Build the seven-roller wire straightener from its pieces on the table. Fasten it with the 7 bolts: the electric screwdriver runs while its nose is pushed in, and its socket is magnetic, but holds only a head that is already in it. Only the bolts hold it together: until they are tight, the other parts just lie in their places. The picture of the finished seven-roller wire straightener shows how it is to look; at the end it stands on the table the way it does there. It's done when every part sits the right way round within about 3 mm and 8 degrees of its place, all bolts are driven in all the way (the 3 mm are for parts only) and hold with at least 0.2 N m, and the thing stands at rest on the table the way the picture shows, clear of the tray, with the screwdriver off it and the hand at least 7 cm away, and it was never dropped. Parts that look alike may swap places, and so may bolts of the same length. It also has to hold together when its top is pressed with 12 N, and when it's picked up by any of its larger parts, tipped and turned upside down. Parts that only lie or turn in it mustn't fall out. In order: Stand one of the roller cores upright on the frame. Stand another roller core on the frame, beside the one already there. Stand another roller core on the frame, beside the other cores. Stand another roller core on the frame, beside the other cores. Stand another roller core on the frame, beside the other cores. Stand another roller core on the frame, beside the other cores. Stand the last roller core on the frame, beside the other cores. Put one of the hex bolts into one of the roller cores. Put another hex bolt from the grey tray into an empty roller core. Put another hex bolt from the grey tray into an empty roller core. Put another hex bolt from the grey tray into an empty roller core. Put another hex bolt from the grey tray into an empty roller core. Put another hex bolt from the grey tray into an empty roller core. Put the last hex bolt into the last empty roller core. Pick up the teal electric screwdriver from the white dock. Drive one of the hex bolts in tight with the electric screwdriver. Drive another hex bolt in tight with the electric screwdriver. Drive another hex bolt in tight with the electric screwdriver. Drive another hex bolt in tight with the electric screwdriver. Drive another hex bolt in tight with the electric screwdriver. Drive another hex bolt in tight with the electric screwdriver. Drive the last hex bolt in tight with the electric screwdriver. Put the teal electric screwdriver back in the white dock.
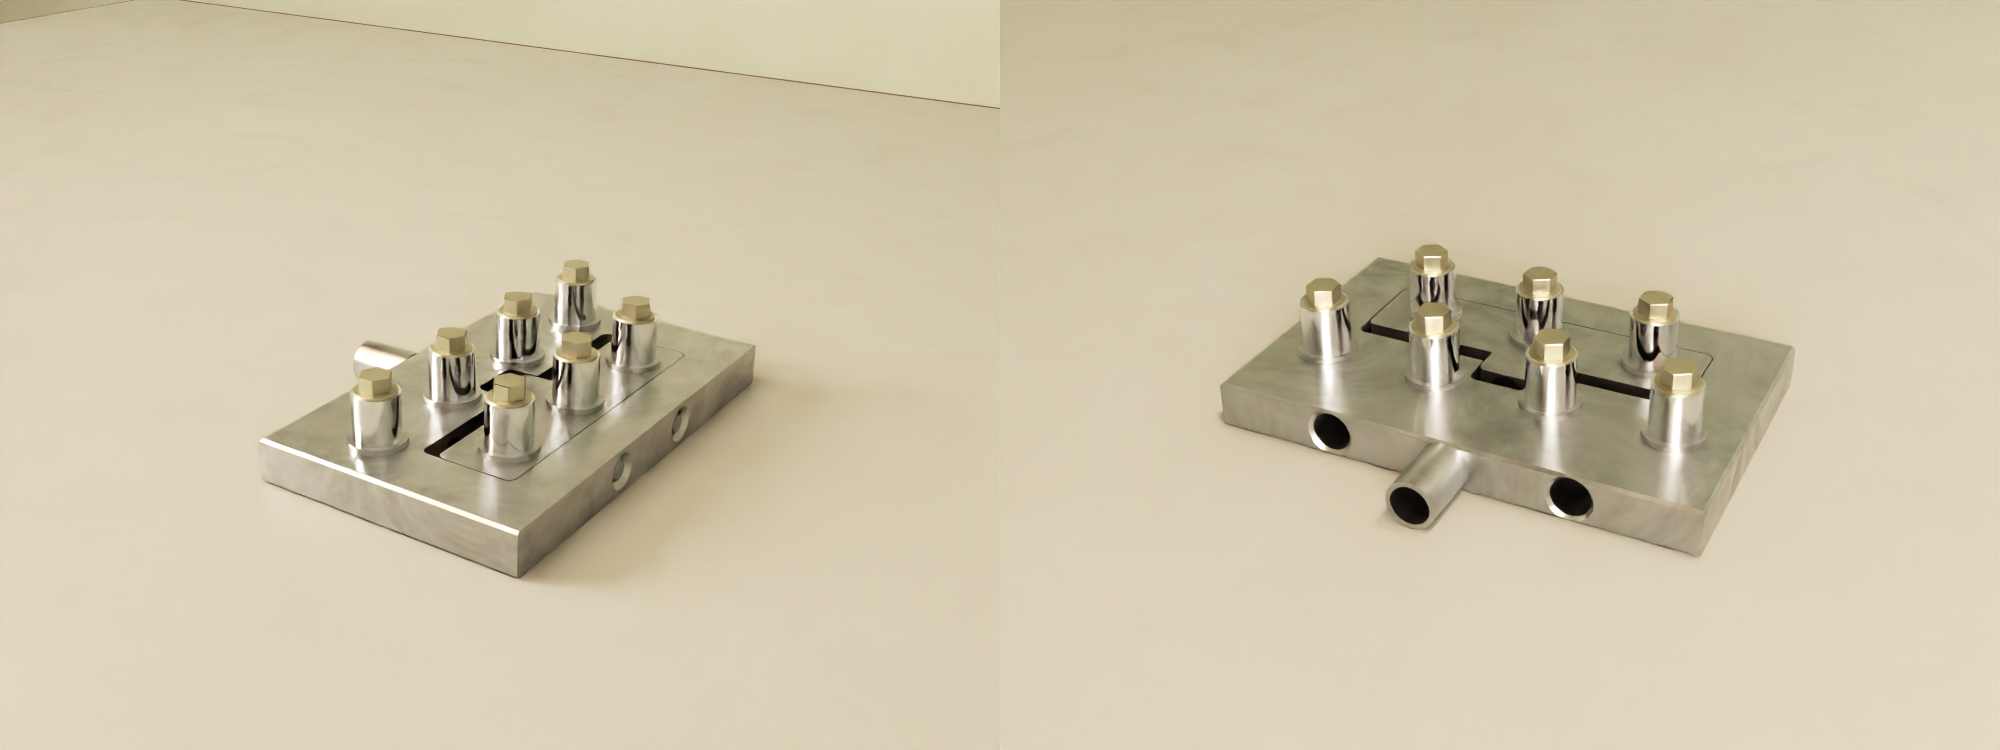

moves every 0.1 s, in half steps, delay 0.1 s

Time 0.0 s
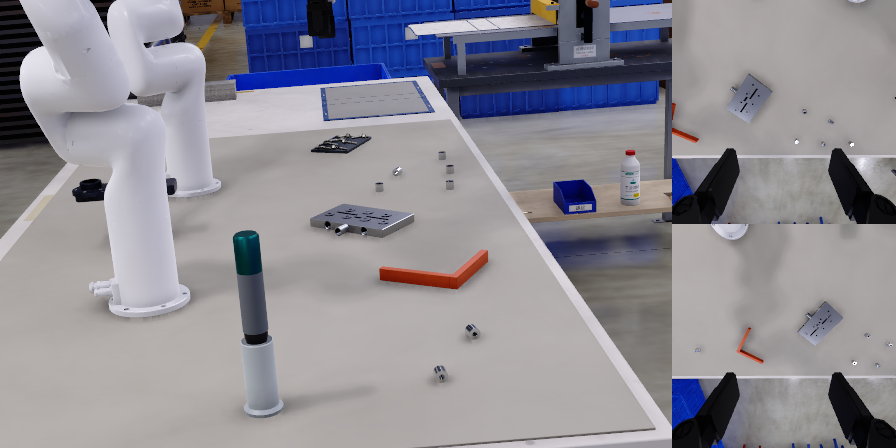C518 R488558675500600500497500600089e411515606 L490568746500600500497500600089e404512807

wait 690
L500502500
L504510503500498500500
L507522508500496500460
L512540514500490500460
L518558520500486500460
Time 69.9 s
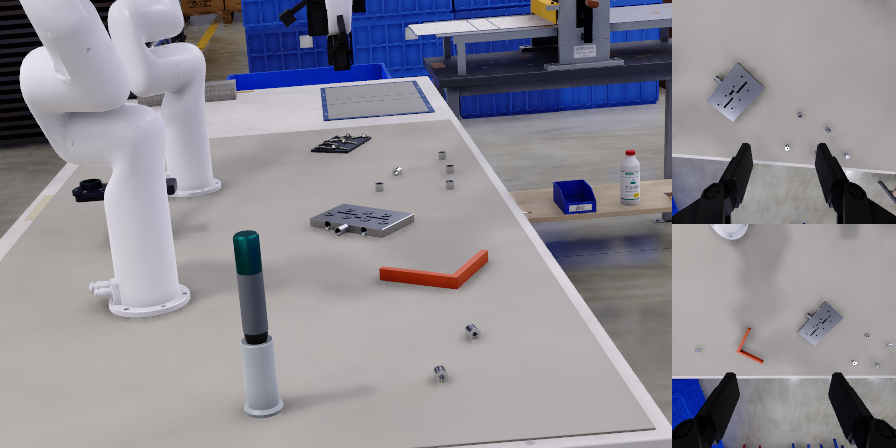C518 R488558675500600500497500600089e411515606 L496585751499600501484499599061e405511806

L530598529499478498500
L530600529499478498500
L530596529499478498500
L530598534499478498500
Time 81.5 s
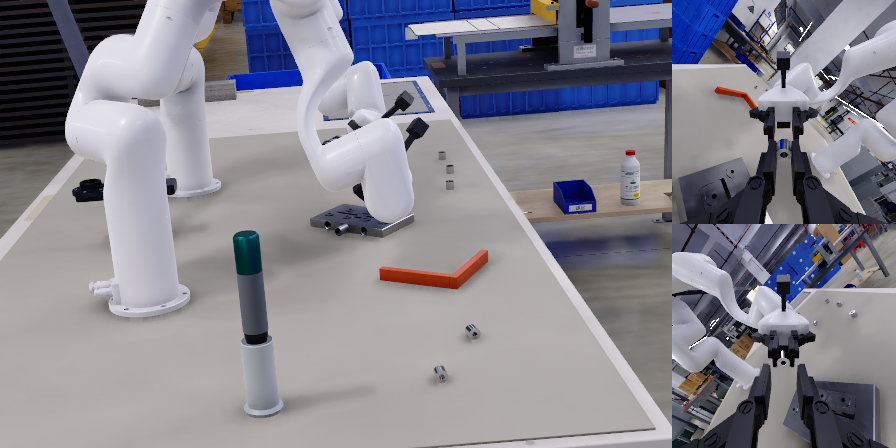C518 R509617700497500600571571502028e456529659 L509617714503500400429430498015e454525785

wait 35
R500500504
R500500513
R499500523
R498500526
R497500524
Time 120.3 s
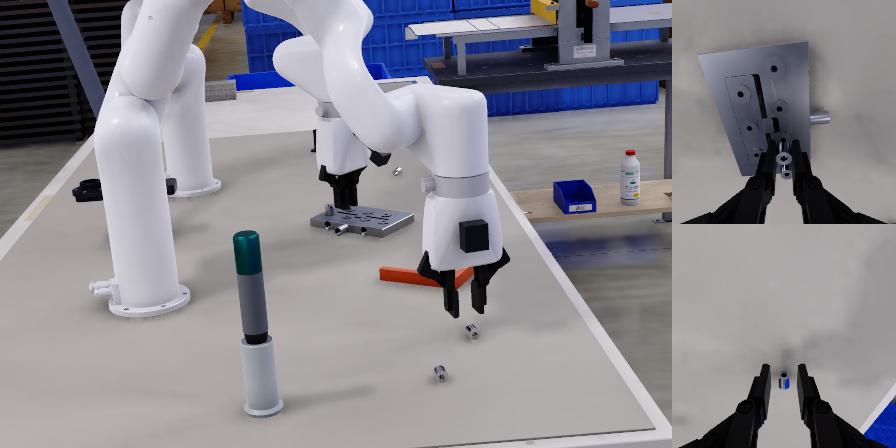C518 R534643583500600500597500524028e459524631 L494640712500600500432500427015e431518771

R501528490 L501516502
R501516497 L501510502
R501506497
R500502500500500500472
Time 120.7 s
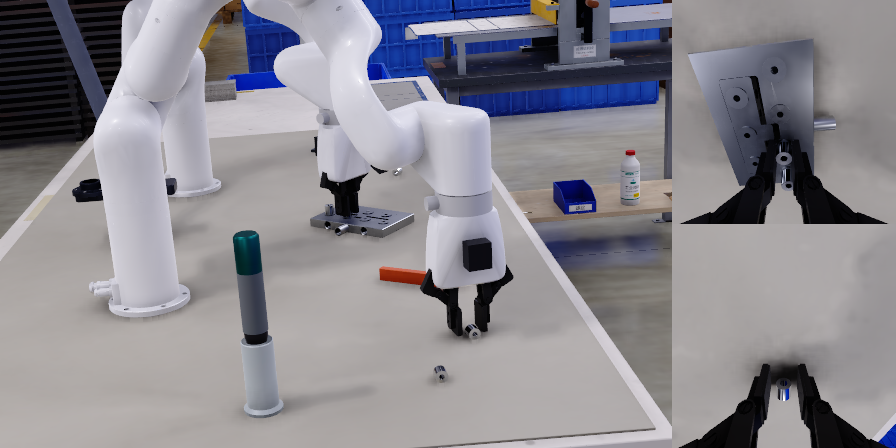C518 R534648581500600500597500523028e463527630 L494643712500600500432500427015e433519769

R501500502
hold
hold
hold
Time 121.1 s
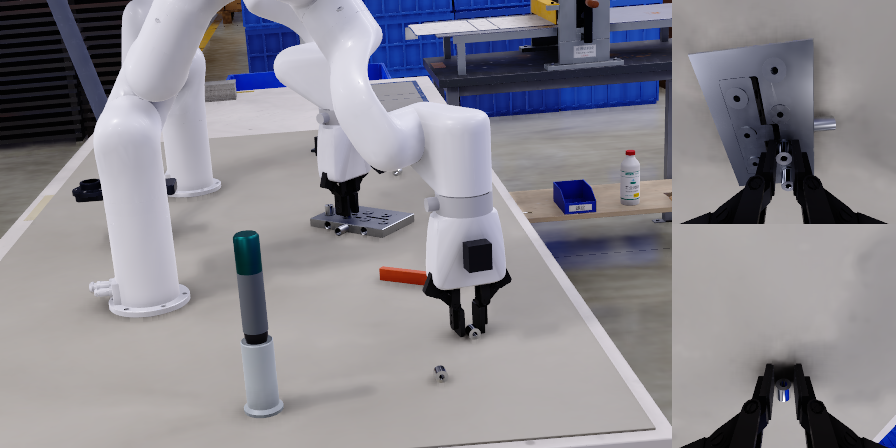C518 R534648581500600500597500524016e463527629 L494643712500600500432500427015e433519769

hold
hold
hold
hold
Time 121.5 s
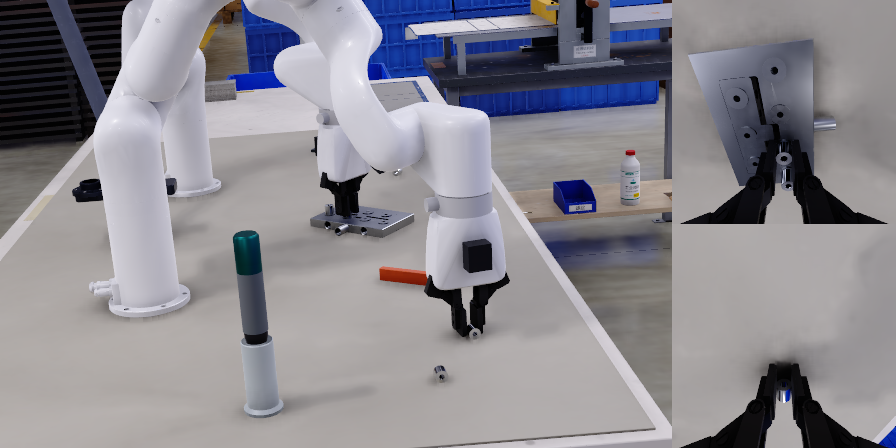C518 R534648581500600500597500524015e463527629 L494643712500600500432500427015e433519769

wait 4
Re480488447 Le511500512
hold
hold
R503500505 L500500500
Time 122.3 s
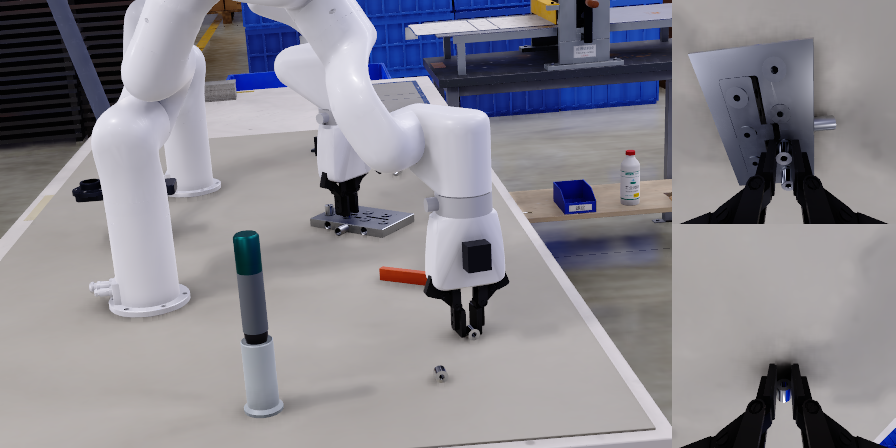C518 R534648581500600500597500524015e460526623 L494643712500600500432500427015e434519771

hold
hold
L499500498500500500514
L499500498500500500508
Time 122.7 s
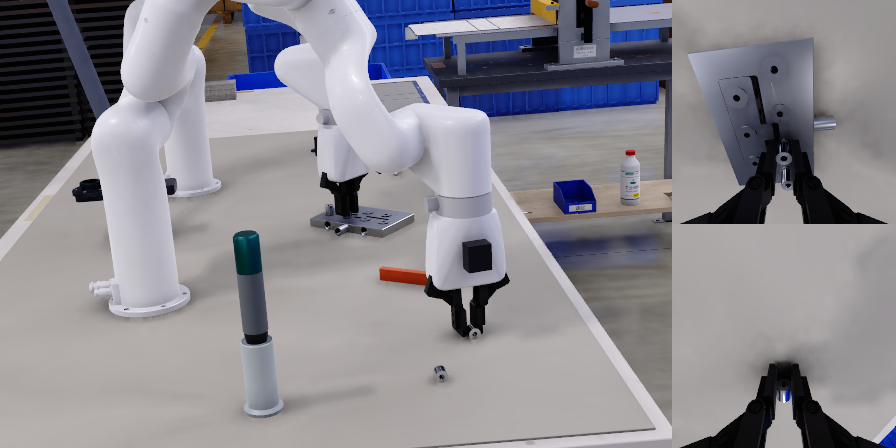C518 R534648581500600500597500524015e460526623 L494643712500600500432500427015e434519771

hold
hold
R500498500
R500488500 L501488502
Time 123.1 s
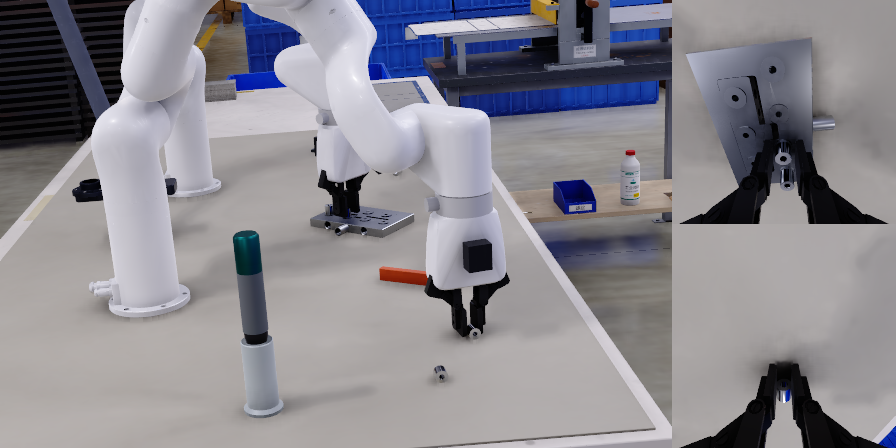C518 R534648581500600500597500524015e460526623 L494643712500600500431500427024e434519771

R498474501500502500500 L501474502497500499504
R497452511502508499500 L507454505488500500500
R496438525503518501500 L510440510475500500500
R492438548505538502500 L523430517456500499500
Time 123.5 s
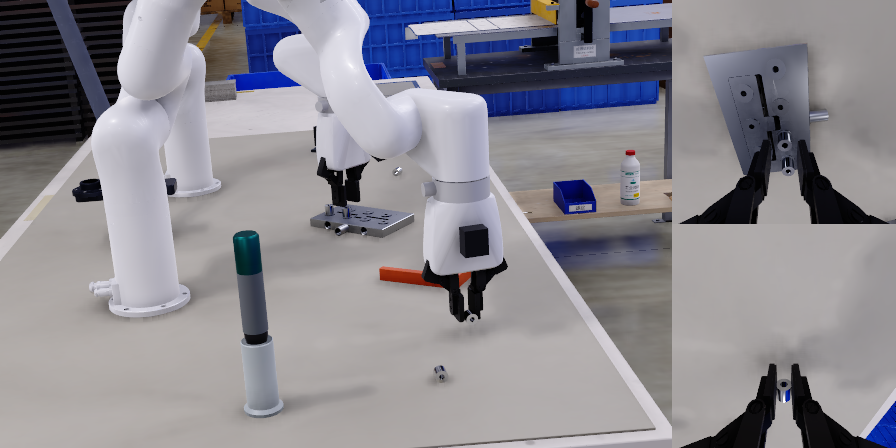C518 R534639583501600501598499518015e455522624 L495634713500600492432494427028e430516777

R485452568509556504500 L529432523443500499500
R481470579511562503500 L531440531437500498500
R485476581509562504500 L531442528435500497500
R482486580511564508500 L531448527433500498500
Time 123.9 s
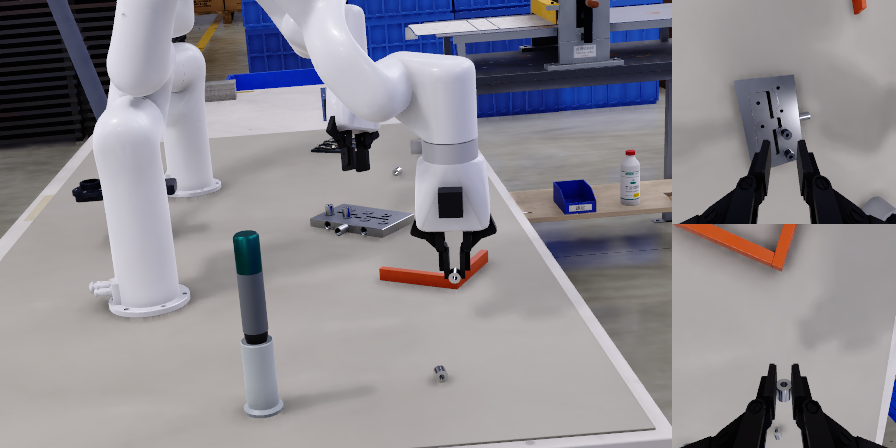C518 R531632599500600507597502475015e446517628 L501621718501587450431465437028e423512787

R483488582511564508500 L533450523433498498500
R481490579509562509500 L529456511440500499500
R484490579509562509500 L527466503449500498500
R482492580510564510500 L519484494463500500500
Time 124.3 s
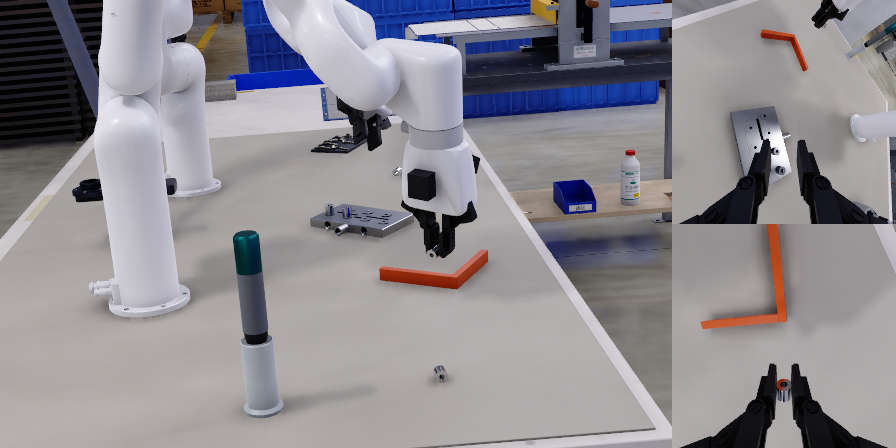C518 R528629614500599514579509439015e441515630 L506613721502562421431444455028e423512790

R482492580511564512500 L514496488478500498500
R484490579511562512500 L504500486
R483492582509562513500
R481494581509562516500 L499500498498500501500
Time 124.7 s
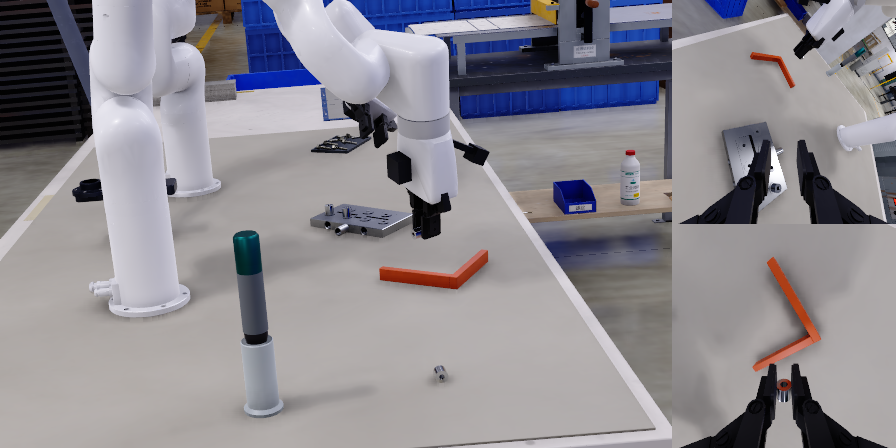C518 R524628633499597522536521409015e435513631 L509611719503550414430439462028e428513789

R482492580509562516500
R483492578510560518500 L501502502
R482490580510560518500
R481490579511560519500
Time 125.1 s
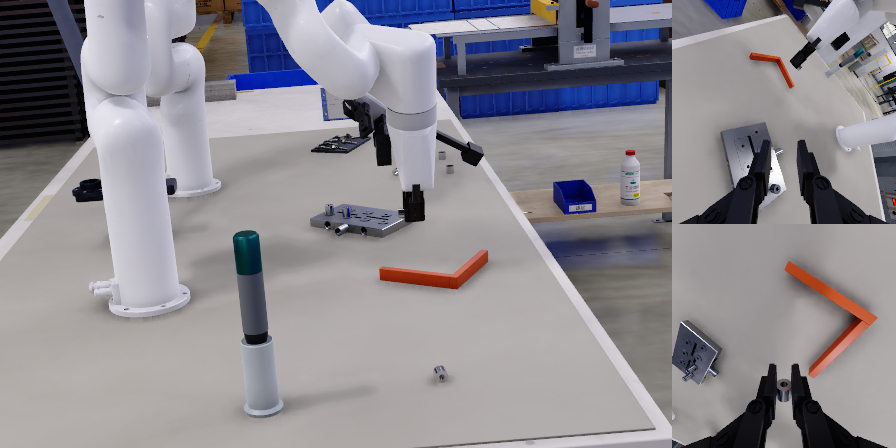C518 R521626648499596528497528404015e432512632 L509612719503550413430439463028e428513789

R481490581511562519500
R482490580510562522500
R482492580508558523500
R486490578508558523500
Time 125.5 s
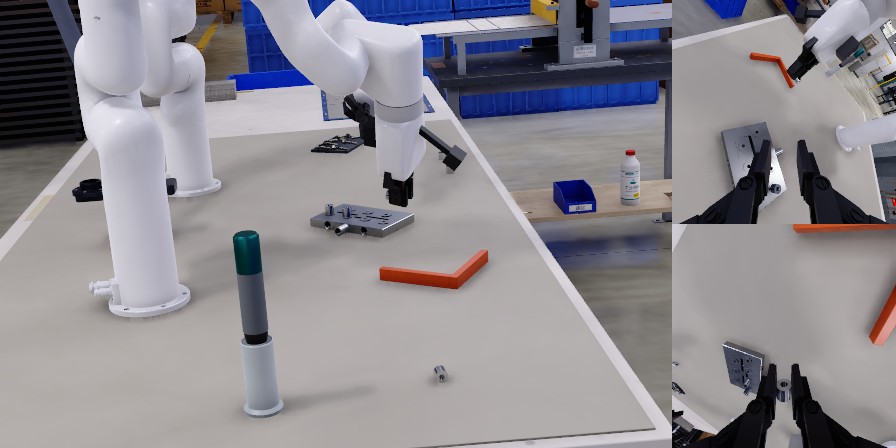C518 R517624665499594535451530418015e429512633 L509612719503550413430439463028e428513789

R483490582509558525500
R484490579509558525500
R484490584510558526500
R483490587511558528500
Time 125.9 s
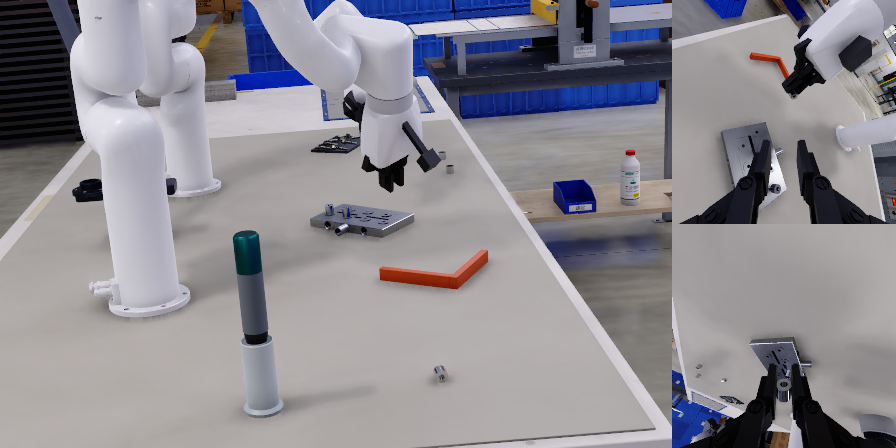C518 R514622682498591542417522448015e428512634 L509612719503550413430439463028e428513789

R482488585509558529500
R482486580507552526500
R483484578506544524500
R489486559505530518500
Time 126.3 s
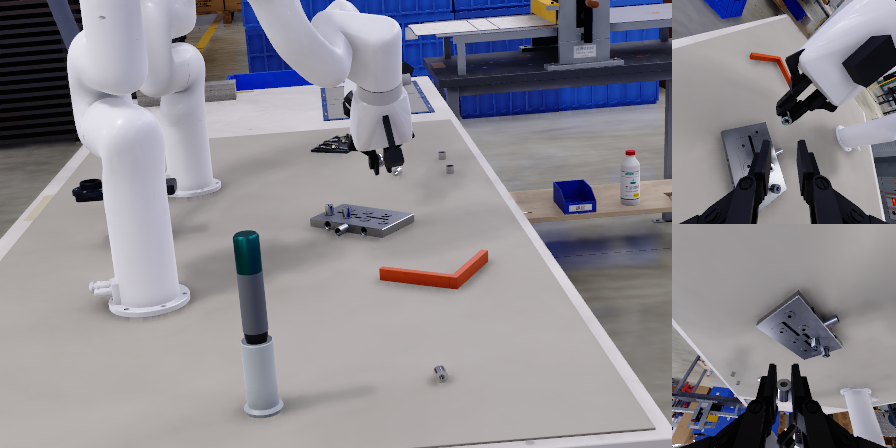C518 R510620700498588548401506486015e428512637 L509612719503550413430439463028e428513789

R496488539505516509500
R498494517
R498498505
hold
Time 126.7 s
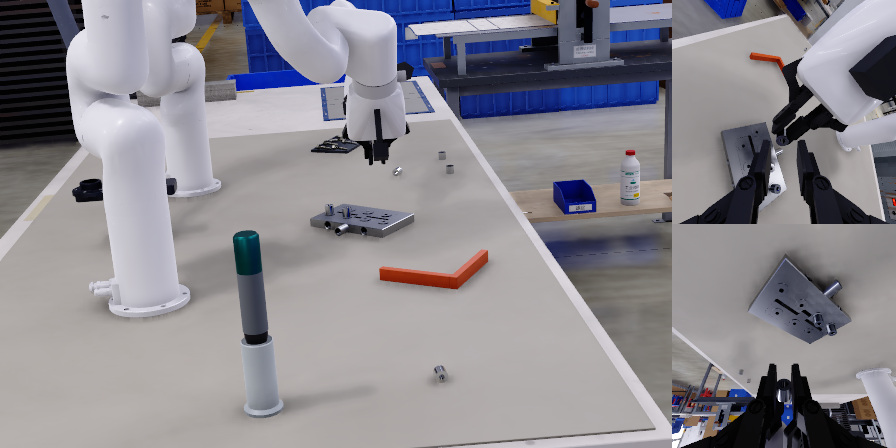C518 R509618707498586550400500497015e429512638 L509612719503550413430439463028e428513789

hold
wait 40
L501502497
L500508488
L501512481
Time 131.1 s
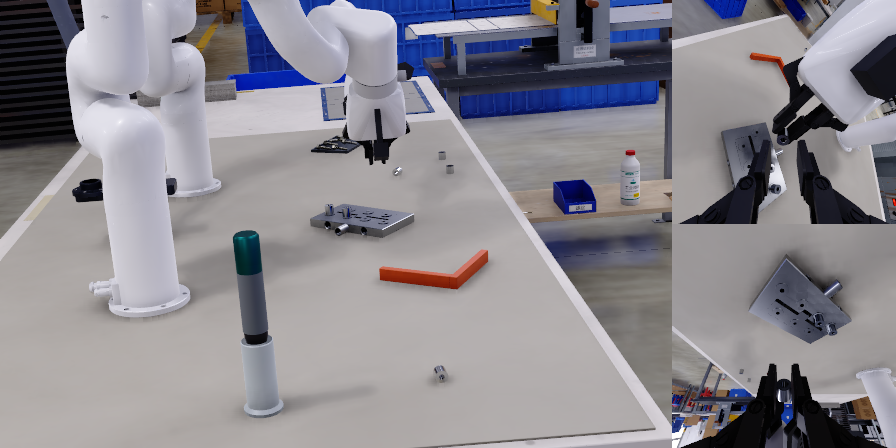C518 R509618706498586550400500496015e429512638 L509612719503550413430439463028e429513789

L499514478
L503512480
L499512482
L500506488500500500472
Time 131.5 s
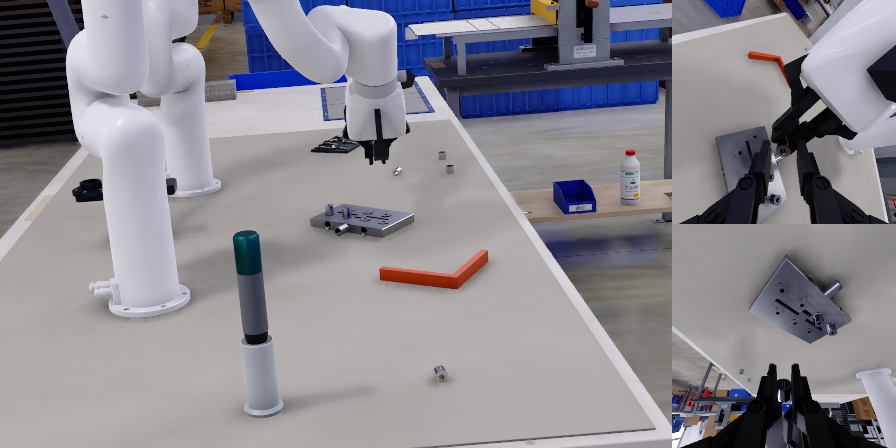C518 R509618707498586550400500496015e429512638 L509615715502550413430439463028e431514787

hold
hold
hold
hold
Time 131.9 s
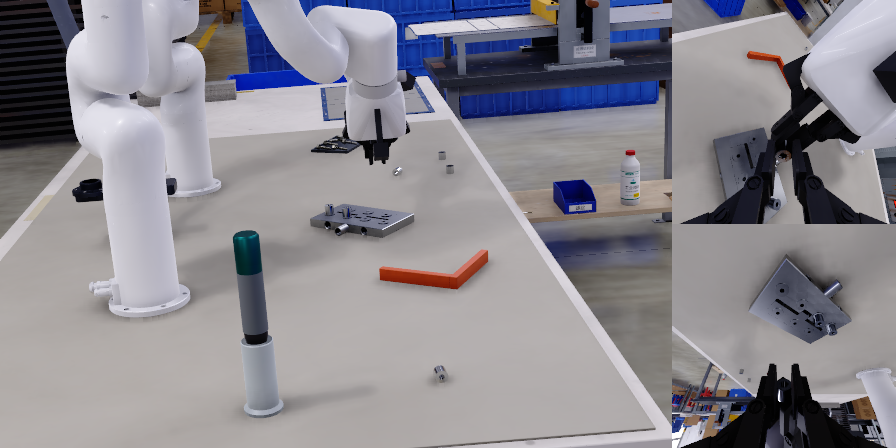C518 R509617707498586551400500496015e428512638 L509615714503550413430439463016e432514787

hold
hold
hold
hold
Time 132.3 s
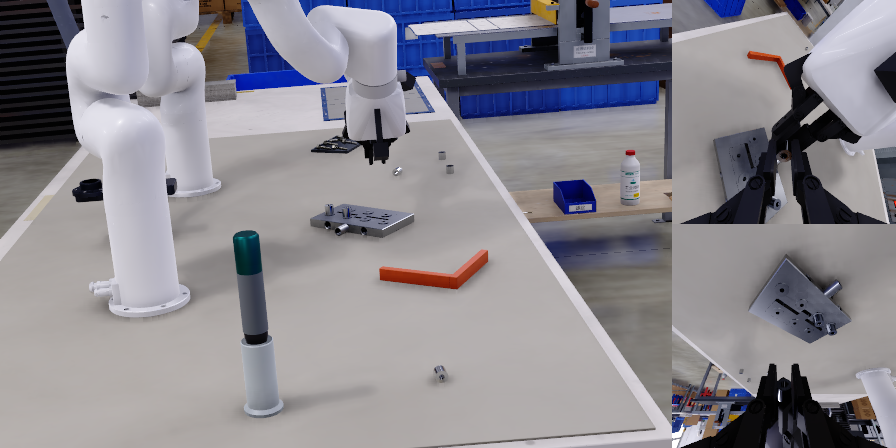C518 R509617706498586551400500496015e428512638 L509615714503550413430439463015e432514787

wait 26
R500500500498502501514
R500500500498502501513
R501500502500500500500
hold
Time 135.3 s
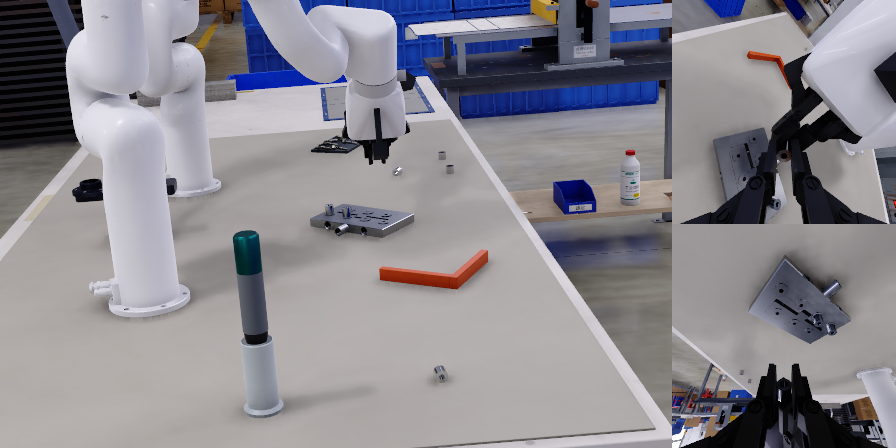C518 R509617707498586550400500497024e429512638 L509615714502550413430439463015e432514787

R500500500
hold
R500502496 L500498504
R501508486 L500494512
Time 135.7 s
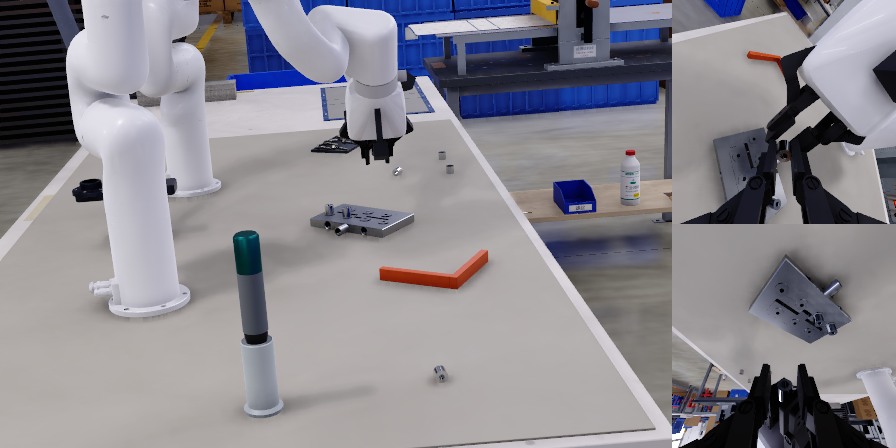C518 R509618706498586550400500497028e429512638 L509615714502550413430439463015e432514787

R501516465498496496500 L496496518509500500500
R504520441498486492500 L487510518526500502500
R505520422496472484500 L478524514545500503500
R508518402494458476500 L474534512557500503500
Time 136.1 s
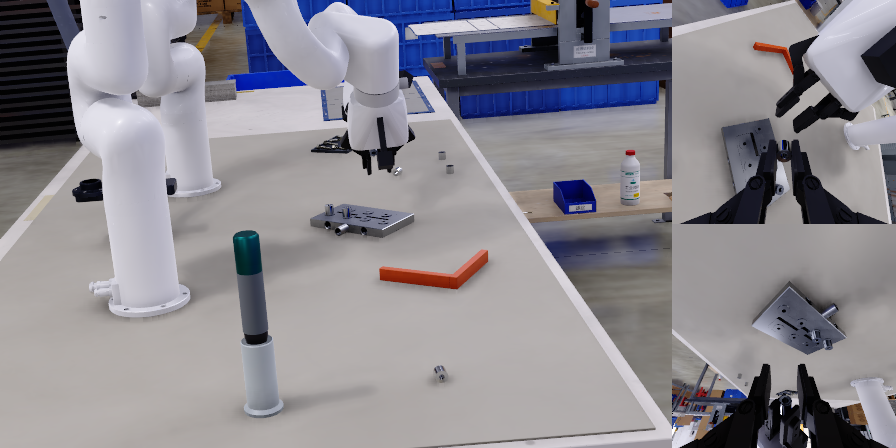C518 R510621695499587548401506487028e428512636 L507617718502564423431445453015e427513788

R509516395492448473500 L475536509563500502500
R510512392490444474500 L474538510563500502500
R507512396490442474500 L473538508562500500500
R508508398490442474500 L473540508562500500500
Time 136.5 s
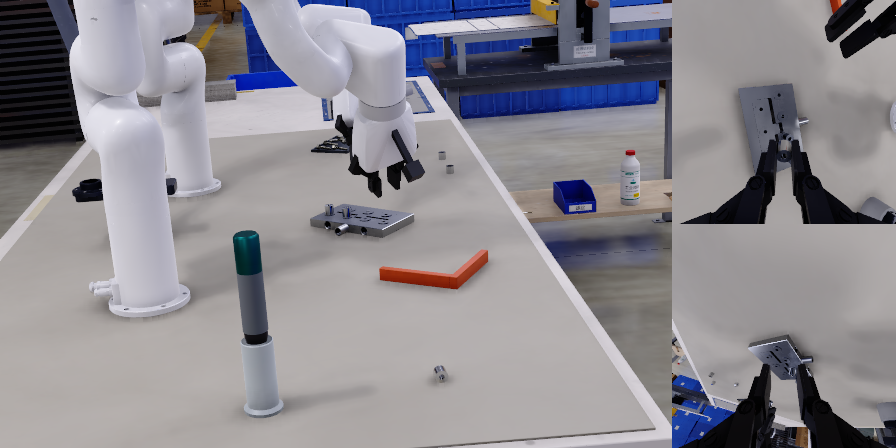C518 R512624673499591542417523449028e426511632 L501625720501590457432469434015e424512786

R507508400490440474500 L473540508560502501500
R511508398490440474500 L476540511554502503500
R508510398489438476500 L483536511542500502500
R509508399488438479500 L489530508528500501500
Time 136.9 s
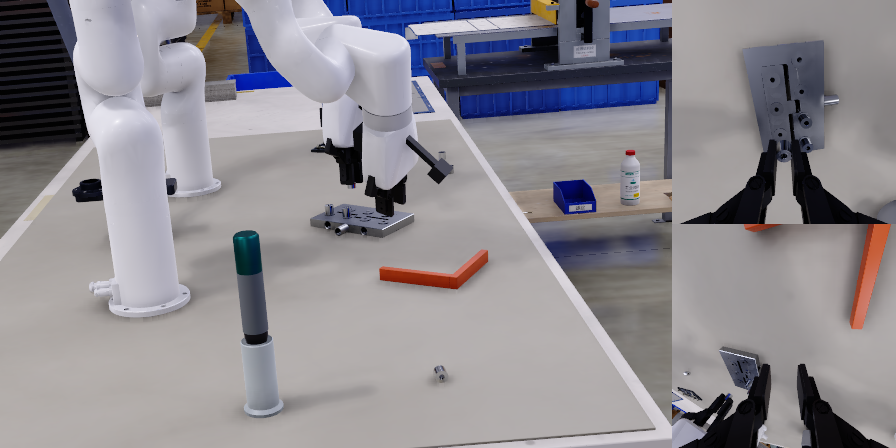C518 R513626652499594535453531417028e425511630 L496633722500600494431495427015e428514781

R512508400488440479500 L495520503513500500500
R511508398489440481500
R510508397489438481500 L500502500502500499500
R510506401490436482500
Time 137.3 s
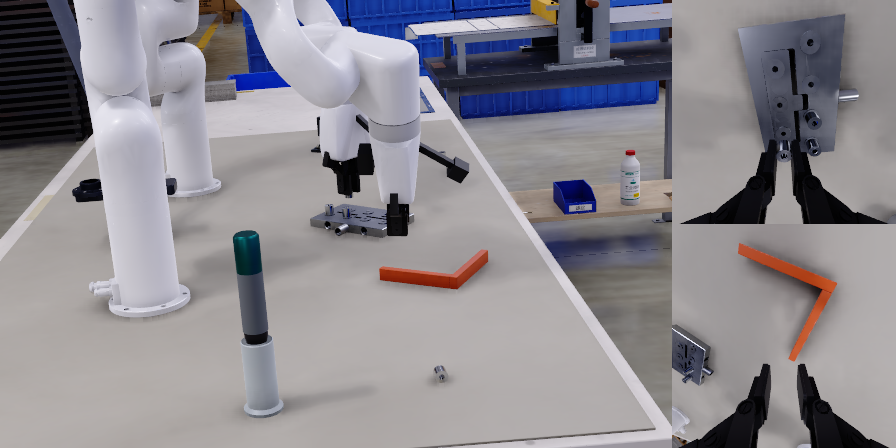C518 R515628630500596527498527404028e427511628 L496636723500600500431500427015e430515779

R510508401490436485500
R511508398490438485500 L500500500
R511508398490438485500
R511508398489438488500
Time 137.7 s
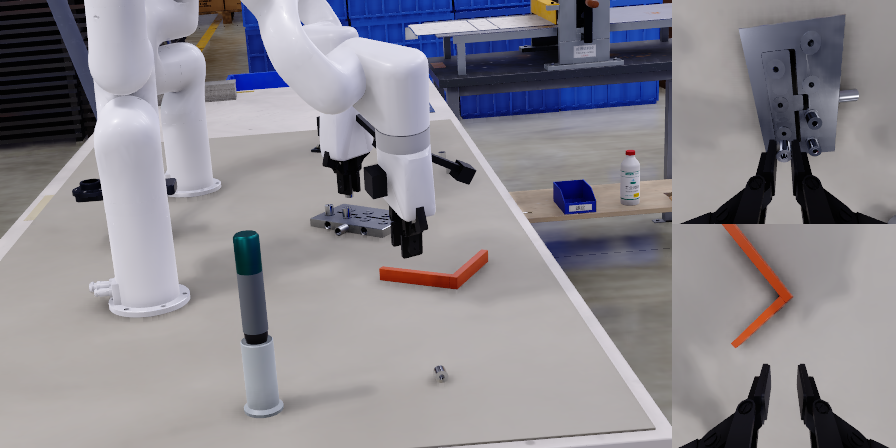C518 R516629611499598521539520410028e431512628 L496636723500600500431501427015e430515779

R510506401489436488500
R508508398490436490500e538512498
R510506397490434490500
R511506403489434492500
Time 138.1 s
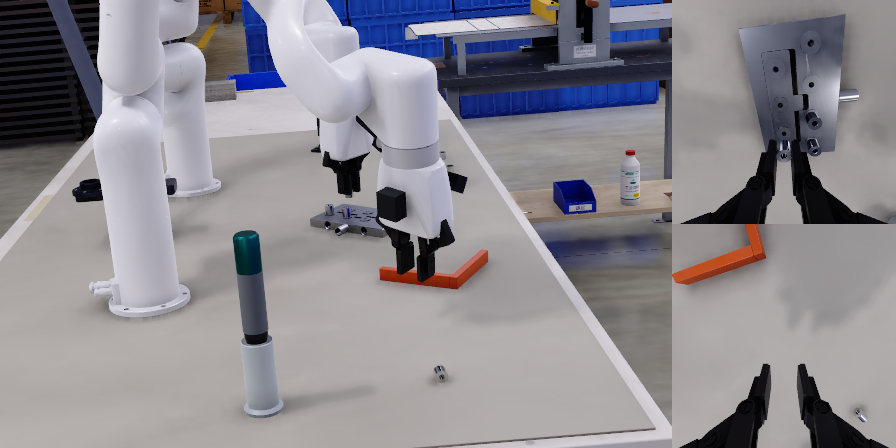C518 R518631587500599513581508442028e441515626 L496636723500600500431500427015e430515779

R510508397487436493500
R511514398488436495500
R508520402489438497500
R507524409491442496500
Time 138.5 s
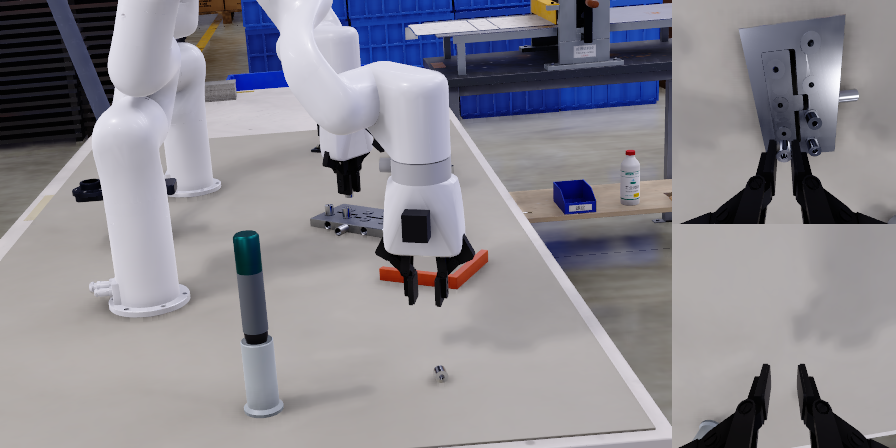C518 R520633568500600505598502478028e447518623 L496636723500600500431500427015e430515779

R507526430492452498500
R503528460495472498500
R504522482497486499500
R500514491
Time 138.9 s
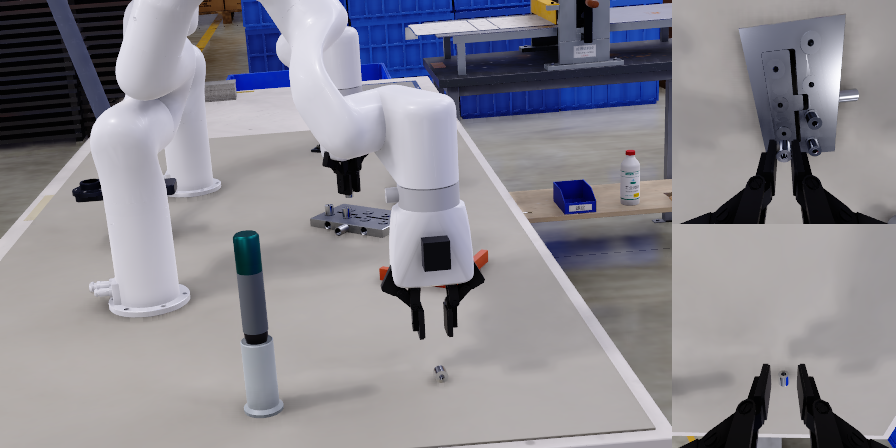C518 R521639555499600501600500508028e455523617 L496636723500600500431500427015e430515779

R502502499499500498500
hold
hold
hold
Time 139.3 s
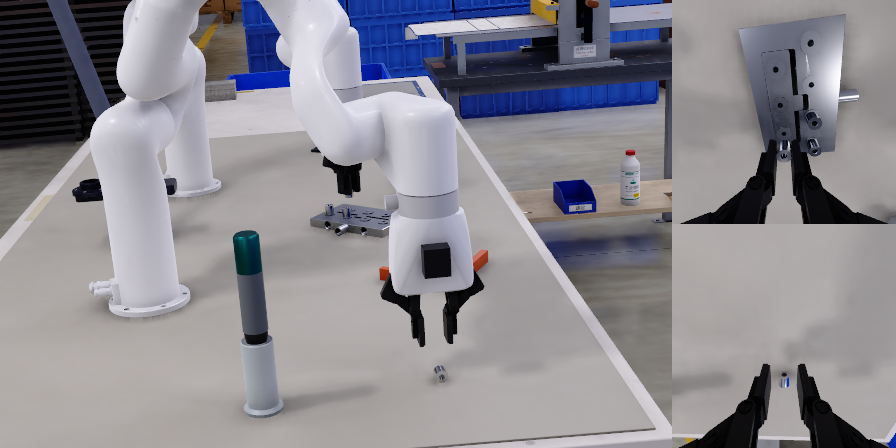C518 R521639555500600500600500508028e455523617 L496636723500600500431500427015e430515779

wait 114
R501508493 L500508500
R502518483 L500518500
R502530478 L500526500
R503536480500498500500 L500524500
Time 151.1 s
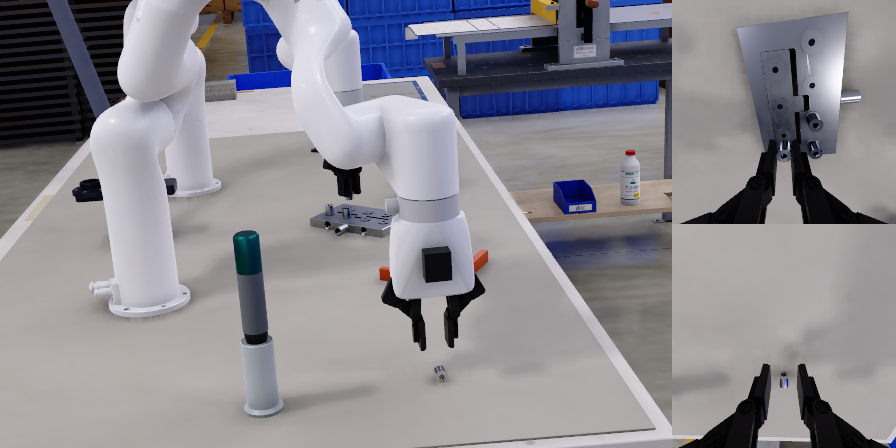C518 R521642553500600500600500507028e458526615 L496638723500600501431500427015e432516777

R500534487 L500520500
R500524491 L500514500
R504510498 L500506500
R498506501500500500472
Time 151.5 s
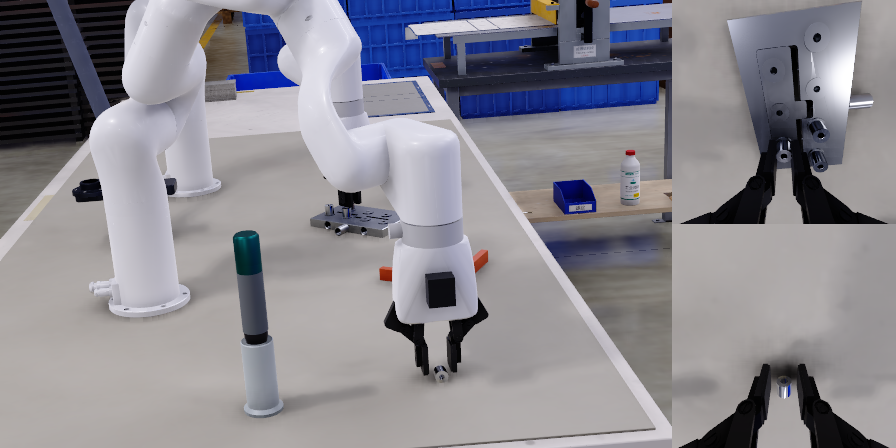C518 R521648550500600500600500508028e461528613 L496642723500600500431500427015e433517776

hold
hold
hold
hold
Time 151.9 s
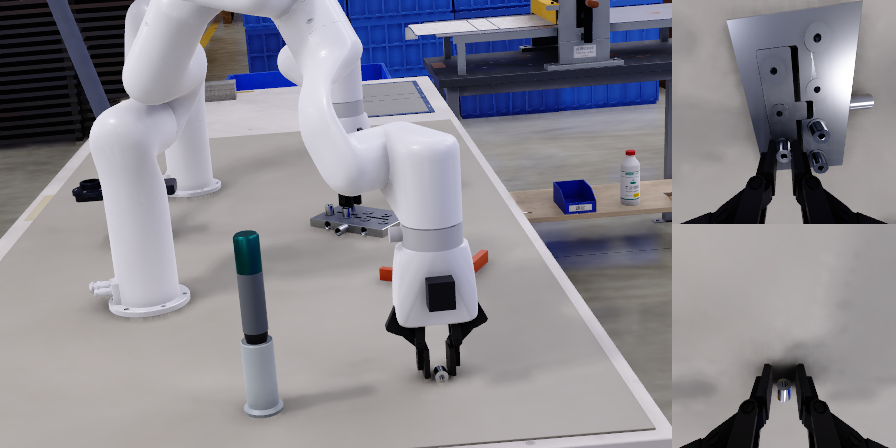C518 R521648550500600500600500508017e461528613 L496642723500600500431500427015e433517776

hold
hold
hold
hold
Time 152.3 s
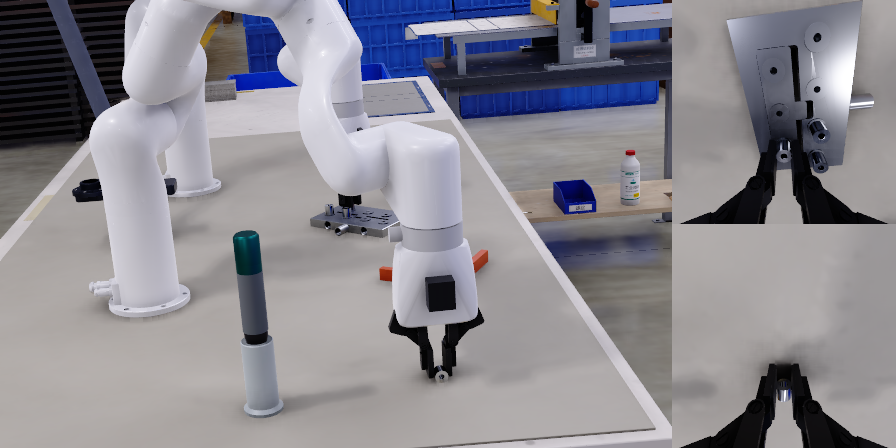C518 R521648550500600500600500508015e461528613 L496642723500600500431500427015e433517776

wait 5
Re476492468 Le510500510
hold
hold
hold
